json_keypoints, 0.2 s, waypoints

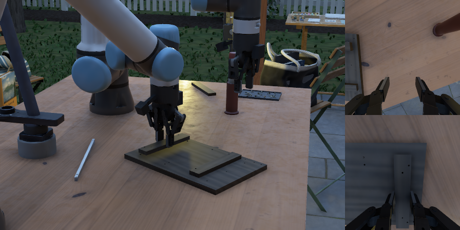R 332 87 805, 0 1 -100, -87 50 0, 29. L 513 299 910, 0 0 -100, 43 90 0, 55. Camera 687 -1263 1324, -23 92 -31, 97 24 0
{"right": {"points": [331.6, 85.9, 925.4, 352.9, 74.6, 805.3, 310.4, 98.9, 805.5]}, "left": {"points": [513.1, 299.2, 1030.4, 529.0, 333.4, 910.4, 497.0, 265.5, 910.4]}}

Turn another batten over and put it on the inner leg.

{"right": {"points": [329.9, 85.8, 919.4, 347.0, 78.1, 799.6, 316.4, 95.3, 799.2]}, "left": {"points": [514.2, 300.3, 1030.7, 528.9, 334.5, 910.6, 497.3, 266.4, 910.8]}}
